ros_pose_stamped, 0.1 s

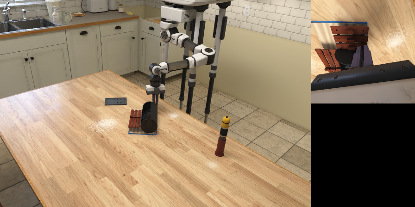R 599 266 75, 7 12 -99, -88 47 0, 6. Base. Camera 1571 1298 891, -60 -63 -50, -74 67 4
pose: {position: {x: 0.5991, y: 0.2657, z: 0.0752}, orientation: {x: -0.514, y: 0.855, z: 0.034, w: 0.059}}
gripper: {position: 0.0062}
base: {forward: 0.0000, left: 0.0000, turn_left: 0.000}

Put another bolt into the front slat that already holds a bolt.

pose: {position: {x: 0.5993, y: 0.2644, z: 0.0687}, orientation: {x: -0.514, y: 0.855, z: 0.034, w: 0.059}}
gripper: {position: 0.0038}
